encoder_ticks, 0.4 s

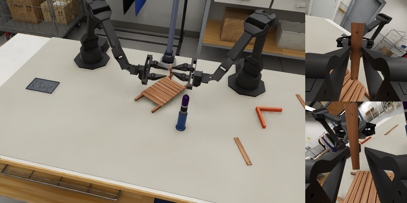R joints 51 22 116 132 58 -120, 289 22 163, 0 100 0, 86 0 -50, 34. L joints 40 10 127 122 64 -115, 300 62 190, 0 -100 0, -87 0 50, 20. Camera 1261 138 887, -72 -12 -69, -21 98 4
2634,2294,3367,3555,2709,684,34,2508,2166,3495,3436,2775,737,20

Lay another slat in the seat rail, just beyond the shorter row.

2656,2310,3343,3579,2692,678,33,2508,2166,3495,3436,2775,737,15
